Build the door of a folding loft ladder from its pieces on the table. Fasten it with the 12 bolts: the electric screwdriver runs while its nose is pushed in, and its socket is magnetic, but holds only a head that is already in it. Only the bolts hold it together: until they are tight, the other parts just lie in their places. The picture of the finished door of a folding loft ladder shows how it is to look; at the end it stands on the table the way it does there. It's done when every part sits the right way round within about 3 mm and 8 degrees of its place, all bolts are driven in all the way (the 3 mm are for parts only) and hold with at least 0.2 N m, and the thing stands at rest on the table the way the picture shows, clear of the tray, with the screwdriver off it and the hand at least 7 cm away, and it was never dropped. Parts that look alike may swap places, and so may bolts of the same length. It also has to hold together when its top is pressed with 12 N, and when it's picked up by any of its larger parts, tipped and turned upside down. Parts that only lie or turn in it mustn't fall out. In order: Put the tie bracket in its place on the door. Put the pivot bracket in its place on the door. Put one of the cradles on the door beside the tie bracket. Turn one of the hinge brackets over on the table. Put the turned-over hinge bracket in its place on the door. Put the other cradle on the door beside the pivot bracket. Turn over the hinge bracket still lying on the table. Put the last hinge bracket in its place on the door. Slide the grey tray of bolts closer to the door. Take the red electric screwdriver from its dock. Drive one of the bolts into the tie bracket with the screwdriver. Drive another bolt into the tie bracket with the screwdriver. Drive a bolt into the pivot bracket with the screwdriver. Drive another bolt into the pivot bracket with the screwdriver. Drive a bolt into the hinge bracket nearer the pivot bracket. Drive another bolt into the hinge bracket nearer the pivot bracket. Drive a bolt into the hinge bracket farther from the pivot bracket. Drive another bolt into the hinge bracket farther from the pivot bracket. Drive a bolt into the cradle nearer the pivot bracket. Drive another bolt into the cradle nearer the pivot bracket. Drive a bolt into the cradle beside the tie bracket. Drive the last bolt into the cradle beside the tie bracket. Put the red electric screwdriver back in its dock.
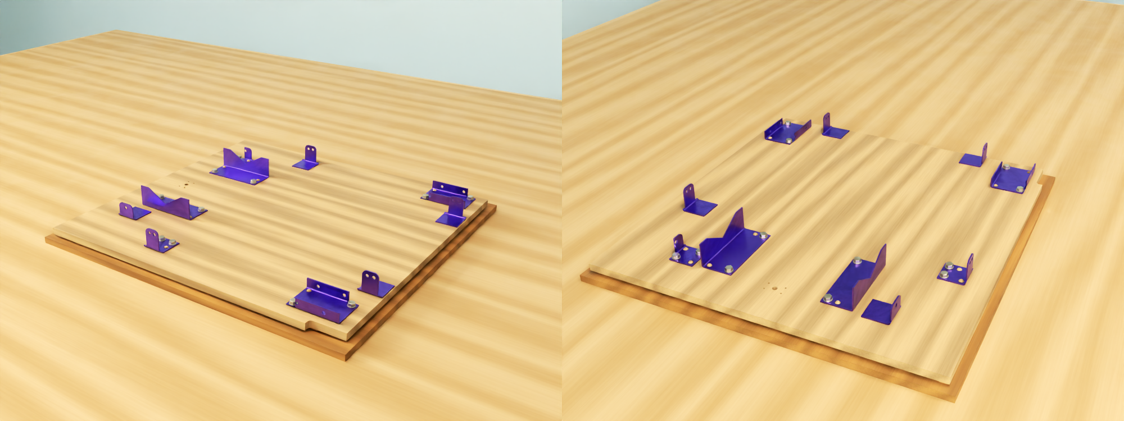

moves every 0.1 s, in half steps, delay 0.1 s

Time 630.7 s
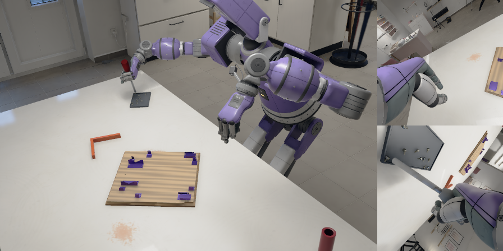C533 R395716692406523475532536413000t535564602i520538567m506537566r491535560e504691715 L519669486500600500567500574005t515468624i515438625m507456574r490459566e606647494

hold
hold
R500498500
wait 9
Rr499509493
hold
hold
hold
hold
hold
hold
hold
hold
Ri501506491
hold
hold
hold
hold
Rr499509494
hold
hold
Rm499508494
Ri500507491
hold
hold
hold
R501498504498498500500
R502496508492496502500
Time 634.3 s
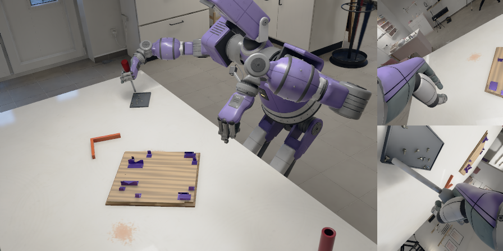C533 R395716692406523475532537413000t535564602i520538567m505538566r490536560e504691715 L519669486500600500567500574005t515468624i515438625m507456574r490459566e606647494

R505494513487496505500m500508493
R506494519485496506500
R505492523483494506500
R505490521481494506500
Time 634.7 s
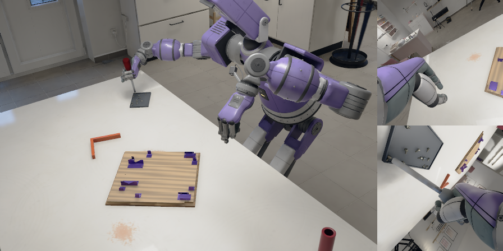C533 R396715695406518471534531411000t535564602i520538567m505537566r490536560e503693714 L519669486500600500567500574005t515468624i515438625m507456574r490459566e606647494

R505490521481494508500m501508494
R507490521481496508500
R506490519483496506500
R505492519483494506500r499509493
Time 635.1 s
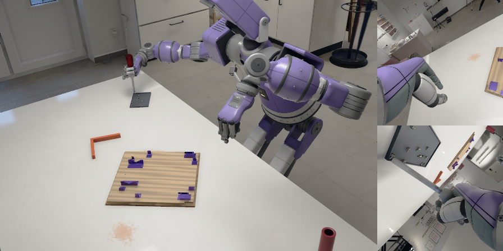C533 R397713699407507465536520409000t535564602i520538567m506538566r490535560e500695711 L519669486500600500567500574005t515468624i515438625m507456574r490459566e606647494

R503494520483494506500i501506491
R502498516487496505500
R502502510492498502500
R501506504m499508493
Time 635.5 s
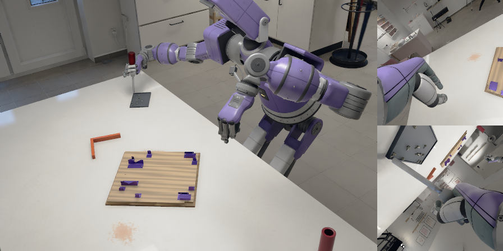C533 R398712703408498461539511408000t535564602i520538567m506538566r490535560e494694709 L519669486500600500567500574005t515468624i515438625m507456574r490459566e606647494

R500508500
hold
R501498498
R504490499
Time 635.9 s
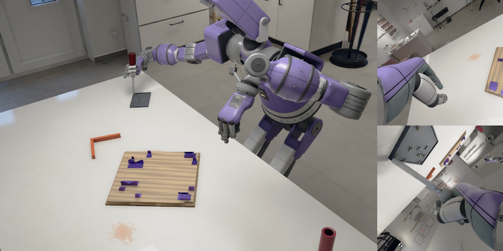C533 R398713703408497461539510408000t535564602i520538567m505537566r490535560e493694708 L519669486500600500567500574005t515468624i515438625m507456574r490459566e606647494

R508490498
R514494497m500508494
R514502497500500500500
R508508498
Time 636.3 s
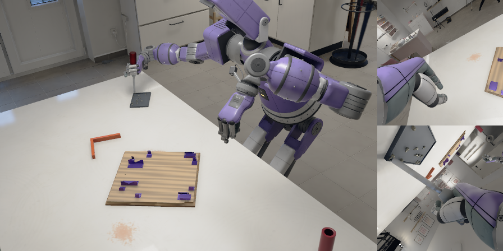C533 R400712703408498461539510408000t535564602i520538567m505537566r490535560e496695709 L519669486500600500567500574005t515468624i515438625m507456574r490459566e606647494

R502508500
R500506500500502498500
R500504502501508498500
R499504506502514500500r500509494
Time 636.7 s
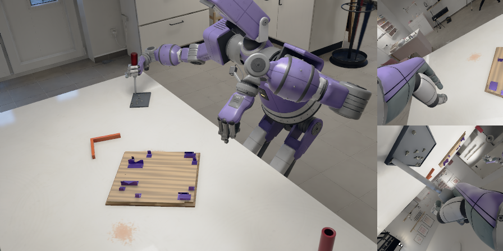C533 R401713703408497461538510408000t535564602i520538567m505537566r490535560e497696709 L519669486500600500567500574005t515468624i515438625m507456574r490459566e606647494

R497504507500514500500
R495504505
R493502504
R494500501
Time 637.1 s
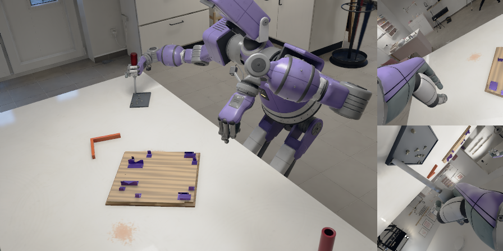C533 R400713704405497469531510405000t535564602i520538567m505537566r491535560e502699710 L519669486500600500567500574005t515468624i515438625m507456574r490459566e606647494

R500496500502498501500
R507490496503496505500
R522488489509486512500r499509494
R540494476518470523500i500507491
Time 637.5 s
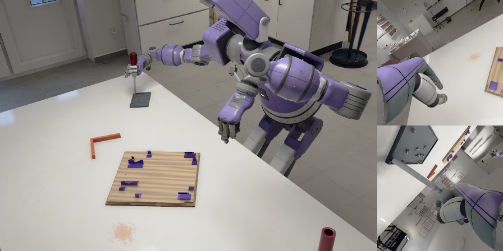C533 R400712704405497468532511406000t535564602i520538567m505537566r491535560e502698710 L519669486500600500567500574005t515468624i515438625m507456574r490459566e606647494

R550498470523460530500
R554500467524454531500
R554506467528454531500
R552512469533456529500
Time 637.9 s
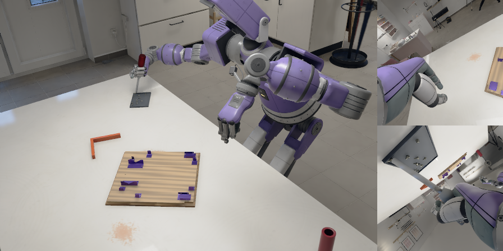C533 R410712697418486444550531419000t535564602i520538567m505537566r490535560e501697711 L519669486500600500567500574005t515468624i515438625m507456574r490459566e606647494

R553520471537458528500
R555524471537458528500
R546524475534464523500
R533520482528474516500i501507491
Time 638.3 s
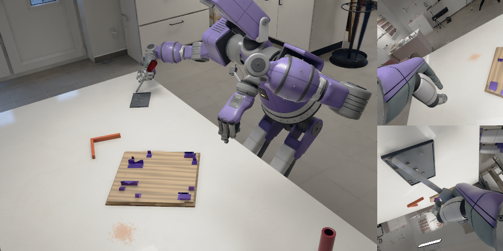C533 R422716690442488420560560447000t535564602i520538567m505537566r490535560e502695713 L519669486500600500567500574005t515468624i515438625m507456574r490459566e606647494

R522516487521482512500
R516514490516488507500
R513514493515492505500
R513512493517492504500m501508494
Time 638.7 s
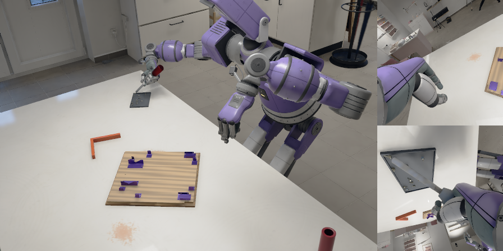C533 R428720686455496411560573467000t535564602i520538567m505537566r490535560e505694714 L519669486500600500567500574005t515468624i515438625m507456574r490459566e606647494

R513512493516492507500
R513512493516492507500
R513512493516492507500
R511512493515494505500m500508494
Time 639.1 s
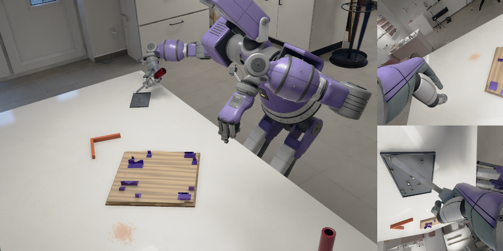C533 R431723685460504408557579479000t535564602i520538567m506538566r491535560e508693715 L519669486500600500567500574005t515468624i515438625m507456574r490459566e606647494

R511512493515494505500
R513512493516492507500
R513512493514492507500m499508493
R513514493513492505500
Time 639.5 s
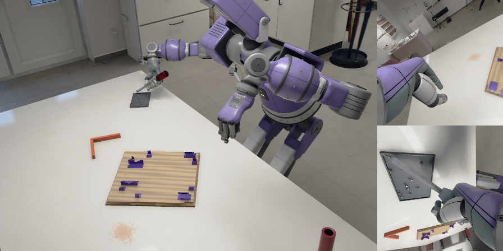C533 R434726683465512407554584490000t535564602i520538567m506538567r491535560e511693716 L519669486500600500567500574005t515468624i515438625m507456574r490459566e606647494

R511512493513494505500
R507510494513494503500
R505506497509496502500
hold
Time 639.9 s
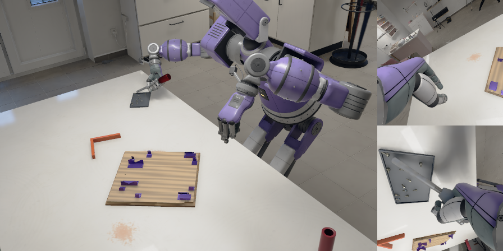C533 R436729682468519407550586500000t535564602i520538567m505537566r490535560e513693717 L519669486500600500567500574005t515468624i515438625m507456574r490459566e606647494

hold
hold
hold
hold
Rr499509493
hold
Rm500508494
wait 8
Rr499509494
hold
hold
hold
hold
hold
hold
hold
Rr499509493
hold
hold
hold
hold
hold
hold
Rm501507493
hold
Ri501507492
hold
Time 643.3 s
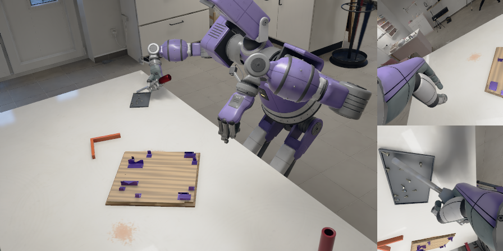C533 R436730682469520407550587502000t535564602i520538567m506537566r490535560e513693717 L519669486500600500567500574005t515468624i515438625m507456574r490459566e606647494

hold
Rm500508494
hold
R498504500502500501500m499508494
R499510502503500503500
R499514502503500503500
R498512500
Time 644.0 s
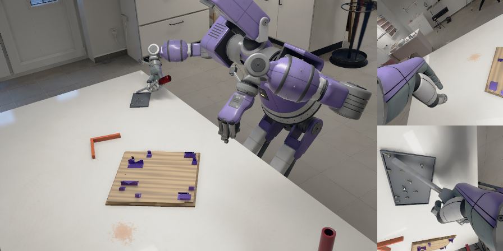C533 R436731682469520407548588503000t535564602i520538567m505538566r490535560e513693717 L519669486500600500567500574005t515468624i515438625m507456574r490459566e606647494

R498510500i501506491
R499506502
R499504504
R499504504r500509494
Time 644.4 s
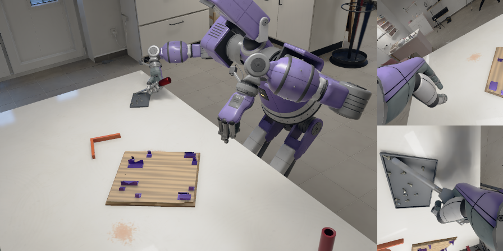C533 R436733682469520407548588503000t535564602i520538567m505538566r490535560e513694717 L519669486500600500567500574005t515468624i515438625m507456574r490459566e606647494

R497504505
hold
R497502503
R497502503500502498500
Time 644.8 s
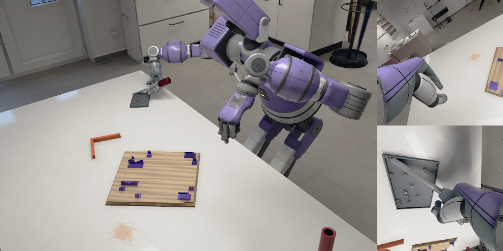C533 R435734683469520407547588504000t535564602i520538567m505538566r491536560e512694717 L519669486500600500567500574005t515468624i515438625m507456574r490459566e606647494

R495500505496506501500r499509493
R495496505488510503500
R496492507477516505500
R494490510467520510500
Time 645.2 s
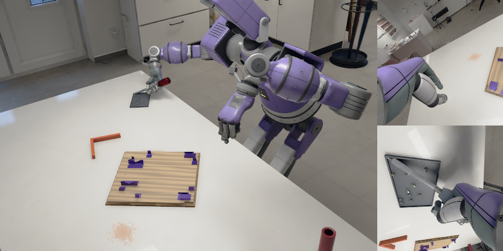C533 R434733683465514407545589497000t535564602i520538567m505538566r490535560e513695716 L519669486500600500567500574005t515468624i515438625m507456574r490459566e606647494

R492488510464522512500
R493488512464524512500
R495488513461524511500
R497488515461526511500m501507493
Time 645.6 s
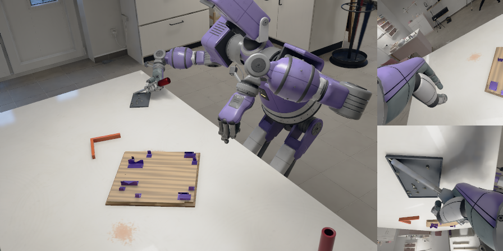C533 R432728685452487413533589468000t535564602i520538567m505538566r490535560e517703713 L519669486500600500567500574005t515468624i515438625m507456574r490459566e606647494

R497490515461526511500
R498490517460526511500i500507491
R497492515461524511500
R499494513463522509500e513542458
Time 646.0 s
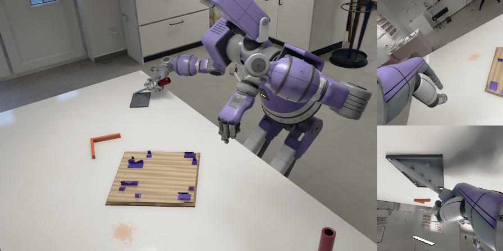C533 R431724688443459429517579441000t535564602i520538567m506537566r490535560e521711707 L519669486500600500567500574005t515468624i515438625m507456574r490459566e606647494

R500498510474518504500m500508494
R503500505485510499500
R505504503501502496500
R506508499516492490500
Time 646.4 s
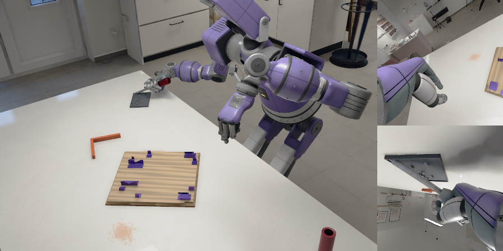C533 R431723689440446441508570429000t535564602i520538567m506537566r490535560e523717700 L519669486500600500567500574005t515468624i515438625m507456574r490459566e606647494

R507514494535482482500i501507491
R509520494550474476500
R508524492557470472500
R508524492559468472500r499509494
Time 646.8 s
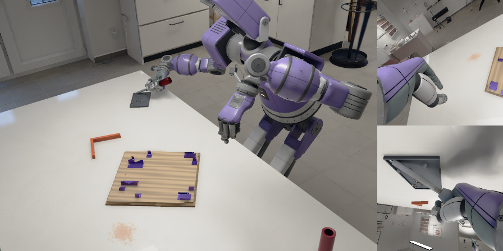C533 R433726687447471420524585453000t535564602i520538567m506537566r490535559e522711707 L519669486500600500567500574005t515468624i515438625m507456574r490459566e606647494

R508524490559468472500
R506522490556472475500
R503516495543480480500
R501510498526490488500
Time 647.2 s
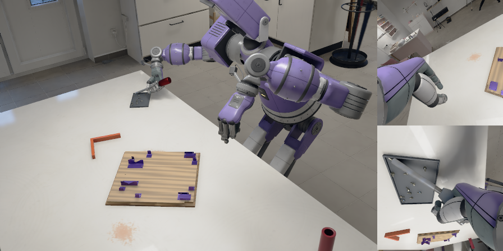C533 R435732683465513407544590495000t535564602i520538567m506537566r490535560e515697715 L519669486500600500567500574005t515468624i515438625m507456574r490459566e606647494

R498504499511496493500m499508494
R496502501501502498500
R495496503490508502500
R495492503479514505500
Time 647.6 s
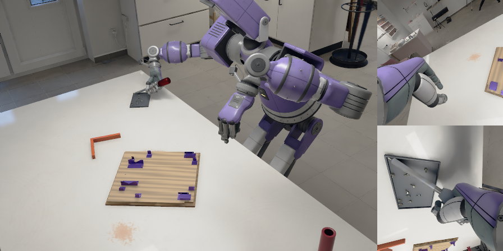C533 R434733683467519407546589502000t535564602i520538567m505538566r490535560e512694716 L519669486500600500567500574005t515468624i515438625m507456574r490459566e606647494

R493490506469518509500
R493488506464522512500r500509494
R496486509462522513500
R498488511461522511500m501508493
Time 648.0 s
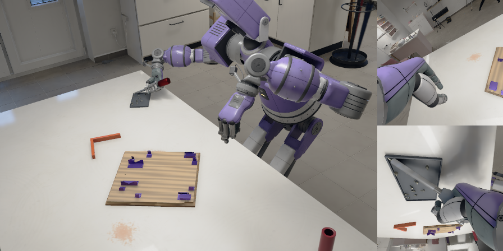C533 R432730684456495411537590477000t535564602i520538567m505538567r490536560e516700714 L519669486500600500567500574005t515468624i515438625m507456574r490459566e606647494

R497488513463524511500
R497488515461524511500
R497488515460524513500
R497490515461524511500
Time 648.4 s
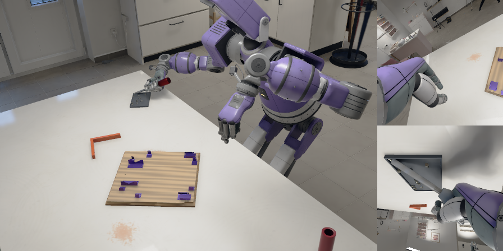C533 R431726686445468423523583449000t535564602i520538567m506538566r491536560e521708709 L519669486500600500567500574005t515468624i515438625m507456574r490459566e606647494

R497490513463524511500
R499490513469520507500i501506491
R504488507481512505500
R506486501492506500500
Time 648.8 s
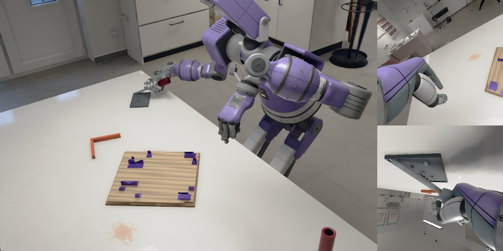C533 R431722689440447440508570429000t535564602i520538567m506537566r491535560e524716702 L519669486500600500567500574005t515468624i515438625m507456574r490459566e606647494

R512480497e521508493
R517476494
R519474492m499508494r499509494
R517474492
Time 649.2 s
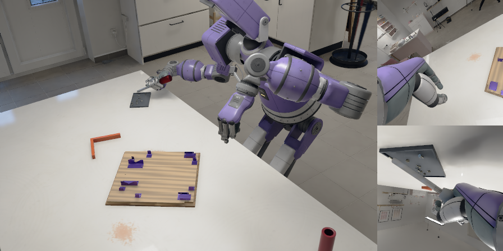C533 R434718689438446442507569428000t535564602i520538567m506537566r491535560e528718700 L519669486500600500567500574005t515468624i515438625m507456574r490459566e606647494

R511482495
hold
Rr499509493
hold
hold
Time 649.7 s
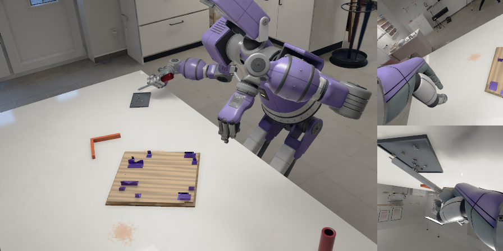C533 R435716688438446443507569428000t535564602i520538567m505538566r491536560e531718701 L519669486500600500567500574005t515468624i515438625m507456574r490459566e606647494

hold
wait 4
Rm500508493
hold
hold
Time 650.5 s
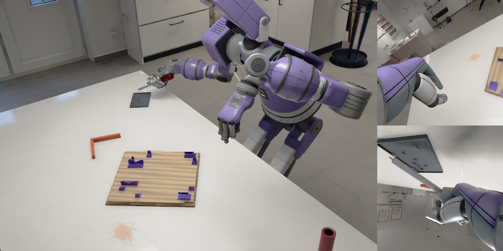C533 R435716688439446442507569428000t535564602i520538567m505537566r490535560e531718701 L519669486500600500567500574005t515468624i515438625m507456574r490459566e606647494

hold
hold
Rr498509494
hold
hold
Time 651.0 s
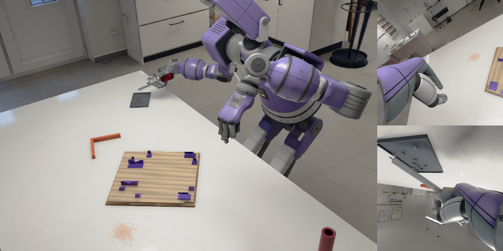C533 R435716688439446442507569428000t535564602i520538567m505537566r490535560e531718701 L519669486500600500567500574005t515468624i515438625m507456574r490459566e606647494

Ri500507491m501508494r499509494
hold
hold
Rm500508494
Rr500509494
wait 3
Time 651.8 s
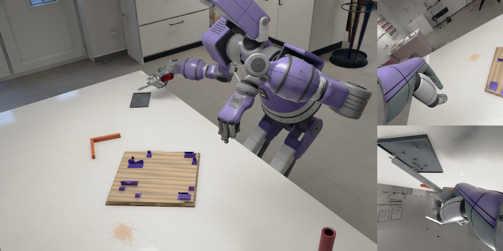C533 R435716688439446442507569428000t535564602i520538567m506538566r490536560e531718701 L519669486500600500567500574005t515468624i515438625m507456574r490459566e606647494

hold
hold
Rm499508494
hold
hold
Ri501506491r499509493
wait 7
Rm500508494
hold
hold
hold
Rm501508493
hold
hold
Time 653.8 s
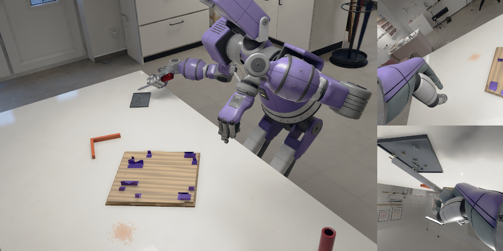C533 R435716688439446442507569428000t535564602i520538567m506537566r490535560e531718701 L519669486500600500567500574005t515468624i515438625m507456574r490459566e606647494

hold
hold
Rr499509494
Rm499508494
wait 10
Ri501507491
hold
hold
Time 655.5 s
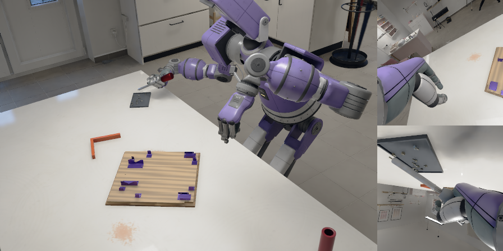C533 R435716688439446442507569428000t535564602i520538567m505537566r490535560e531718701 L519669486500600500567500574005t515468624i515438625m507456574r490459566e606647494

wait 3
R499496496500500498500
R499488486499498496500
R497478470498494492500m501508494
R497466451497490486500
